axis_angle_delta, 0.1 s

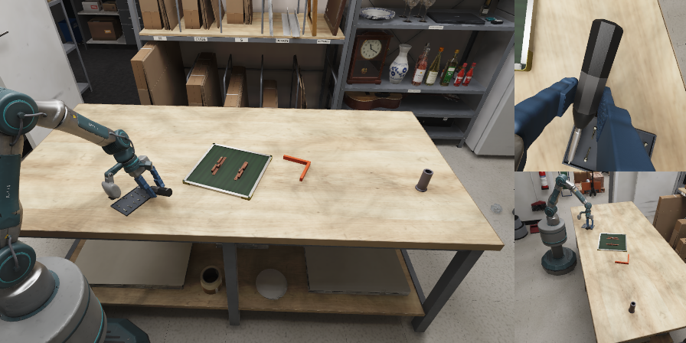R 442 -281 49, -9 -39 -92, -86 49 -13, 33. Base. Camera -473 -708 926, 77 2 -63, 3 -100 1

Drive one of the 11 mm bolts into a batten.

position: 0.1 0.2 0.1; rotation: 0.43 0.81 -0.39 7.9; gripper: 0.1
base: 0.0 0.0 0.0
